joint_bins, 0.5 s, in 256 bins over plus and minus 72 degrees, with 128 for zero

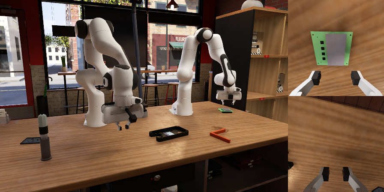R joints -15 13 20 135 -8 34 1, 570 -310 140, -1 -1 -100, 18 -98 1, 26. L joints -45 8 -25 157 14 16 -108, 169 733 80, 0 0 -100, 41 91 0, 60. Camera 1410 -542 451, -91 36 -18, 37 93 0

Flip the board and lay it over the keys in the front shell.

128 128 128 128 128 128 128 84 115 141 140 124 145 121 110 192
